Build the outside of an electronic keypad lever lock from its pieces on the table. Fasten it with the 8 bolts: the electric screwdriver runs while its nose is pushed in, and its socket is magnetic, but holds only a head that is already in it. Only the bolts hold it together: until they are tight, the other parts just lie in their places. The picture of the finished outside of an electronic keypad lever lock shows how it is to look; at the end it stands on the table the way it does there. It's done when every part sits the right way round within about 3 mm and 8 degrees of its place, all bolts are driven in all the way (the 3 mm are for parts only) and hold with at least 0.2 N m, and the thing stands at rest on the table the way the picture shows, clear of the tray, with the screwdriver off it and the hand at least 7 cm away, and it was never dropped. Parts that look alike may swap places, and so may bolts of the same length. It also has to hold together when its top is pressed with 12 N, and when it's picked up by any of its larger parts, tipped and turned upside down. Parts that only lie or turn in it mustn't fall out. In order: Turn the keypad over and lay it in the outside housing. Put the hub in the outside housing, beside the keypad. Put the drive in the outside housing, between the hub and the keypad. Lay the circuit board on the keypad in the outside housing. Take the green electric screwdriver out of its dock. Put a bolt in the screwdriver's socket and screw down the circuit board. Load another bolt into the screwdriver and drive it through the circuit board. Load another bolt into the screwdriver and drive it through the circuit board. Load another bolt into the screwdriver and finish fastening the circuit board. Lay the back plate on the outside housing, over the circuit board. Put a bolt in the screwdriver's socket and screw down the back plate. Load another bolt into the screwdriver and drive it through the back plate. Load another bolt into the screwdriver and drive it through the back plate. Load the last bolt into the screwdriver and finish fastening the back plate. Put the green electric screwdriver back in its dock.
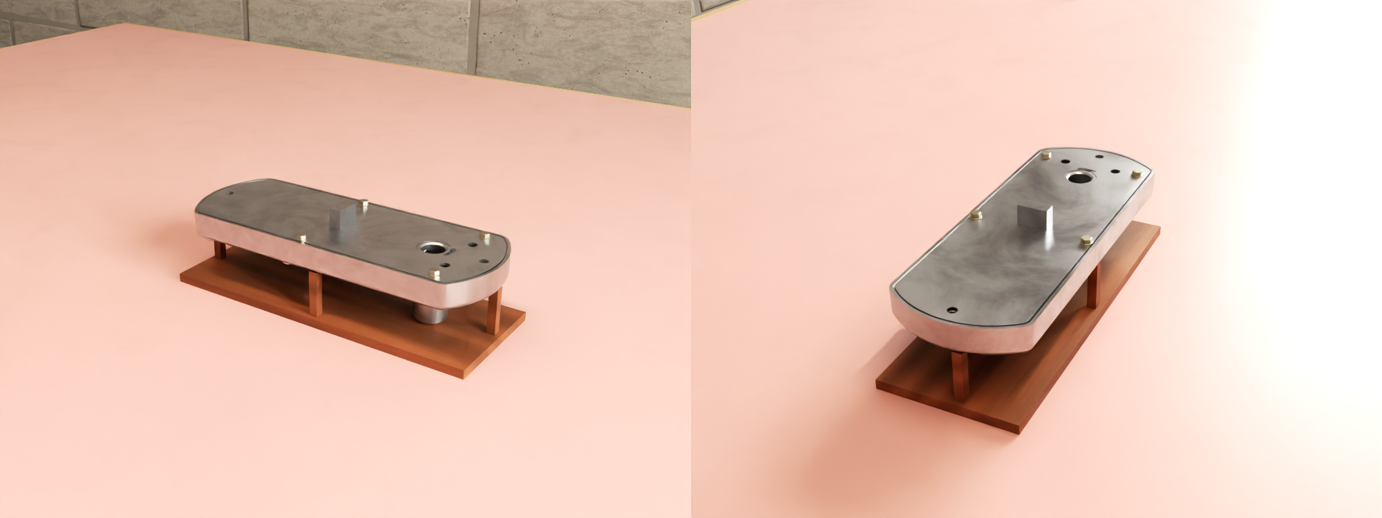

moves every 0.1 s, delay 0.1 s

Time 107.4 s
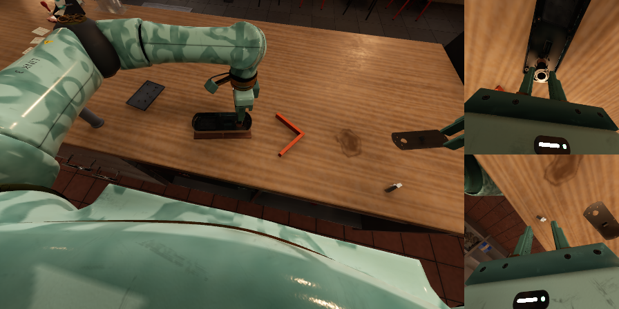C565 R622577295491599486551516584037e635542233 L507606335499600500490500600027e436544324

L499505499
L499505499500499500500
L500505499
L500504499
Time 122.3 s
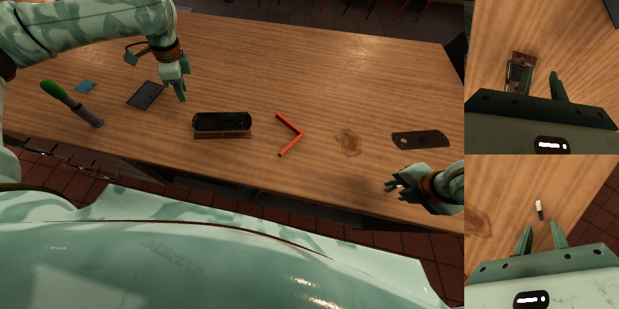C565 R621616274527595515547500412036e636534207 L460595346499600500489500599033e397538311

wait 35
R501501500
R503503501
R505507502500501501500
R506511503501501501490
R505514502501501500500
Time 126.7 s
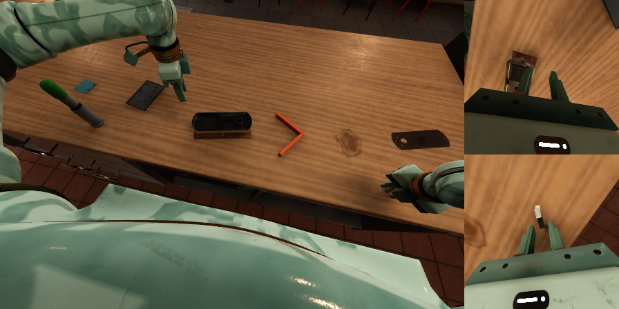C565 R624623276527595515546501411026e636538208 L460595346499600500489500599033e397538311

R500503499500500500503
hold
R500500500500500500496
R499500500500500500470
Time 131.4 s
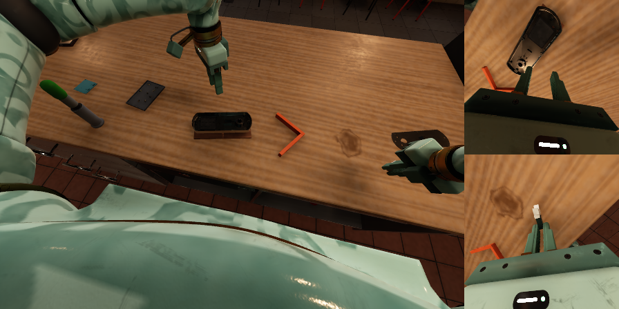C565 R609604288506596528555520419008e636536209 L490586346507600494454509589037e418532321

R460492534512488518500 L539489499497486497500
R460493534512488518500 L538489499498487497500
R459492533512488518500e499516517 L538488499498487497500
R459490533512488518500 L538489499497486497500
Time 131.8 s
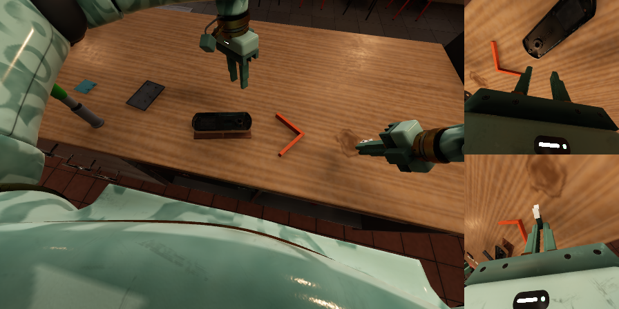C565 R591601303475588541559548435008e636543215 L508582346513599491437515576037e431529324

R460490532512488518500 L537489499498486497500
R459490532512488518500 L538489499498486497500
R460489532512488518500 L538489499497487497500
R460489532512488518500 L538489500498487497500
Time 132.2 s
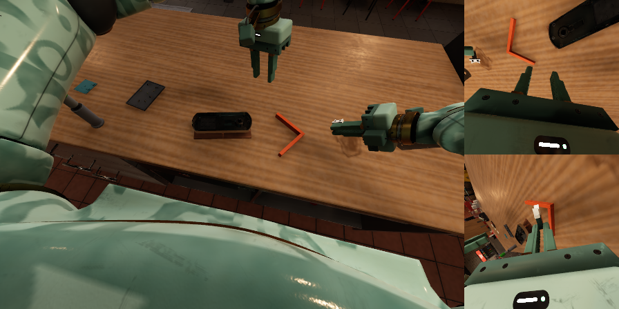C565 R573597318445569547553572456008e634553225 L525577345518598490423520560037e445525324

R460489531512489518500 L537489499498487497504
R461489529511489518500 L533493499498489497500
R465489527510489517500 L528500499499491497500
R470491523509491514500 L522507499499493498500
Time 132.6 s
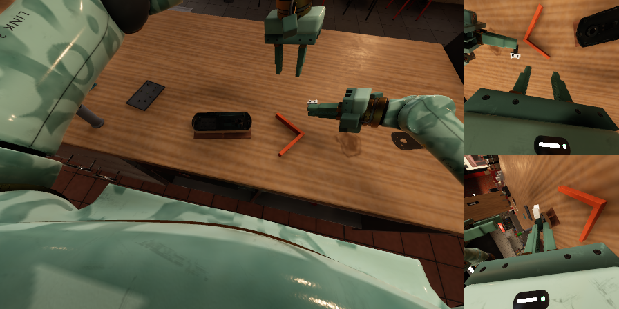C565 R556591331421543544537590479008e626567237 L540573345524597490414525544041e460524322

R476493518507494511500 L515511498500496499500
R484495511505496507500 L509512498500498499500
R491497506503498504500 L505512498500499500503
L502509499
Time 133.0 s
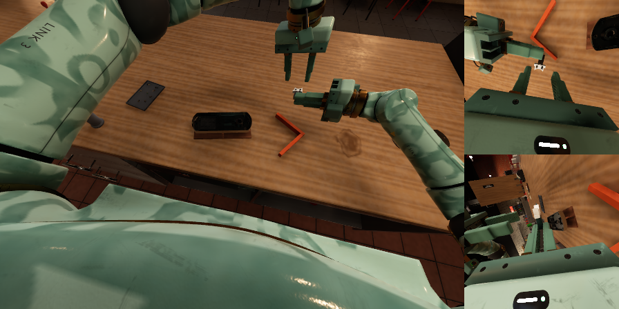C565 R547589338412527540525596490008e617578247 L547578345525596491412527539041e466526320

R499500500 L501505499501500499496
hold
L499500500
hold
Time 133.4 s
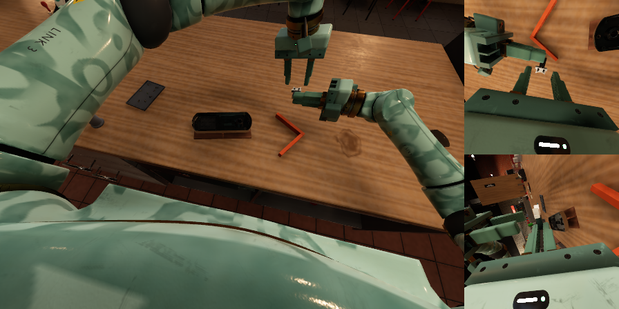C565 R547589339412526540524597491008e616579247 L547581344526596491412527539040e467528320

hold
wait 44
L500501499
L501504498
L502508498
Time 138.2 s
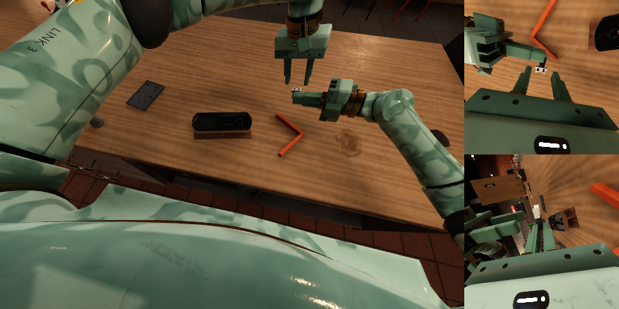C565 R546589339412526540524597491008e616579247 L547581345526596491412527539040e466528320

L503512498500499501500
L503514498
L503512498
L502509498
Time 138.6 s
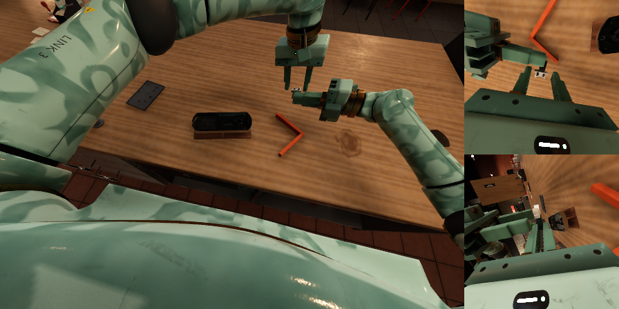C565 R546589339412526540524597491008e616579247 L549586344525596491411526538040e468531320

L501505499
L501502499
hold
hold
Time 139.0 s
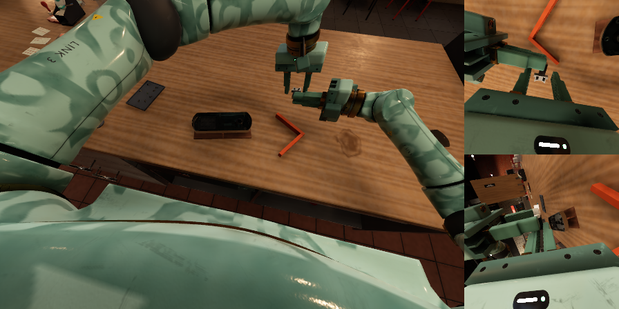C565 R546589339412526540524597491008e616579247 L549589343525596491411526538040e469533319

L499499500500500500460
hold
hold
hold
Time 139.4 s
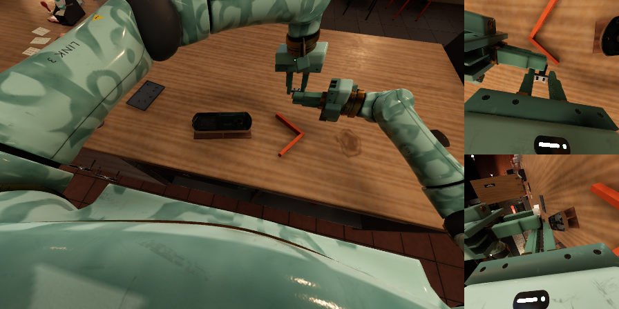C565 R546589339412526540524597491008e616579247 L549589343525596491411526538027e469533319

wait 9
R500499499500500500516
hold
hold
hold
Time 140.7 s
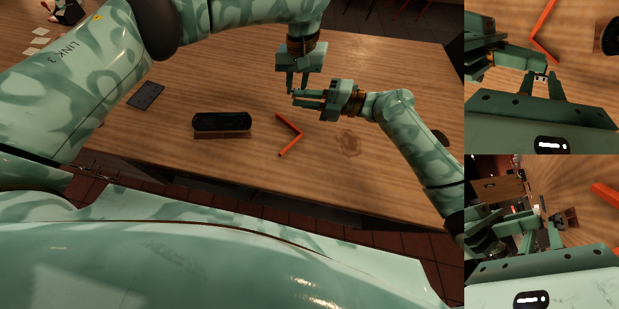C565 R547589338412526540524597491024e616578247 L549589343525596491411526538027e469533319

hold
R501499499
R504498498
R509497496
R514495493
R520493489500499499500e512489489
